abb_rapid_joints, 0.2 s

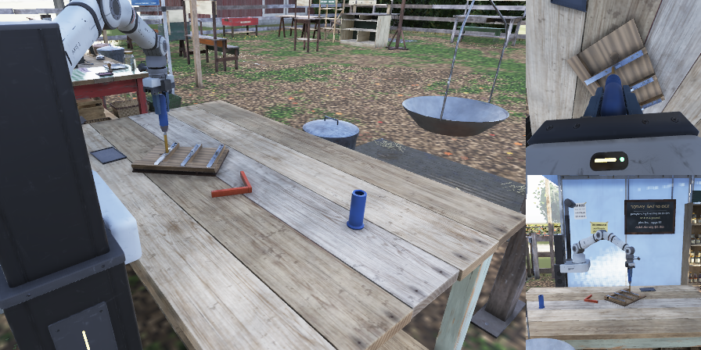R joints 43 61 55 0 64 -64, 589 -482 205, 0 1 -100, 37 -93 -1, 32. Torso joints 585. Base. Camera -689 23 578, 72 -54 -44, -61 -80 0
MoveAbsJ [42.5,60.8,55.2,0.5,64.0,-64.3], vmax, fine, tool0;
g_MoveTo 32.2;
Set_torso [585.0];
Set_base [0.0,0.0,0.0];

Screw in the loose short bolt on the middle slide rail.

MoveAbsJ [42.5,60.8,55.2,0.4,64.0,-64.3], vmax, fine, tool0;
g_MoveTo 0.0;
